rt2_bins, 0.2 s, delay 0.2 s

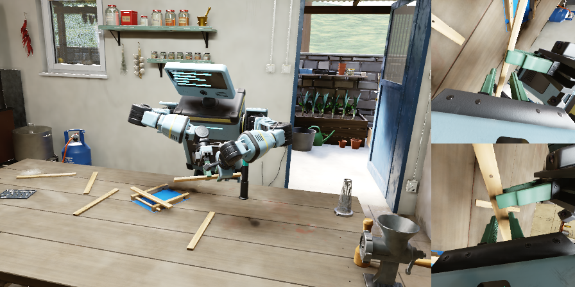R 509 100 170, 63 34 -70, 61 35 72, 24. L 498 144 175, -61 -35 -71, -61 -36 71, 30. Base. Camera 1840 442 691, -94 -22 -26, -24 97 3

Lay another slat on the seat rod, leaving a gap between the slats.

0 128 128 128 128 128 128 255 134 137 136 130 121 123 185 128 128 128
